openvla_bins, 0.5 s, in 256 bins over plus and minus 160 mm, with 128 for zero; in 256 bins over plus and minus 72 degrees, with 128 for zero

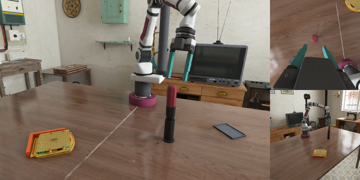R 156 -51 681, -16 98 14, -75 -21 63, 56. Camera 416, 2 -95 -30

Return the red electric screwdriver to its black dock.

done
